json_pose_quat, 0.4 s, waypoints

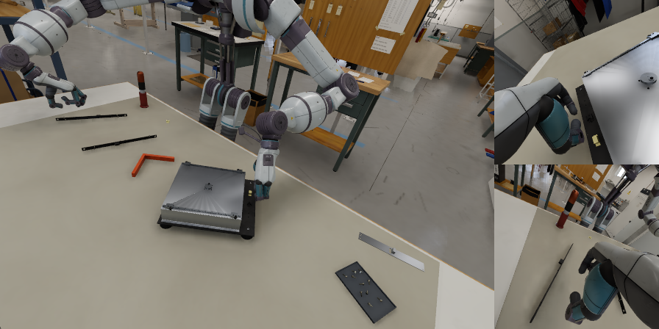R 587 -366 85, -3 2 -100, -88 47 3, 29, tips 24 24 133, 24 92 135, 8 54 93. L 382 569 73, -3 -1 -100, -74 -67 3, 3, tips 24 -41 133, 26 -75 135, 9 -55 93. Base. Camera 926 838 652, -68 -42 -60, -61 78 15
{"right": {"position": [0.587, -0.366, 0.085], "rotation": [0.009, 0.517, -0.856, -0.014], "gripper": 0.029, "thumb": [0.024, 0.024, 0.133], "index": [0.024, 0.092, 0.135], "middle": [0.008, 0.054, 0.093]}, "left": {"position": [0.382, 0.569, 0.073], "rotation": [0.012, 0.914, -0.406, -0.010], "gripper": 0.003, "thumb": [0.024, -0.041, 0.133], "index": [0.026, -0.075, 0.135], "middle": [0.009, -0.055, 0.093]}, "base": [0.000, 0.000, 0.000]}

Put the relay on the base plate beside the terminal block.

{"right": {"gripper": 0.030, "thumb": [0.025, 0.024, 0.133]}, "left": {"position": [0.389, 0.559, 0.115], "rotation": [0.012, 0.904, -0.427, -0.010], "gripper": 0.004, "index": [0.027, -0.074, 0.135]}}
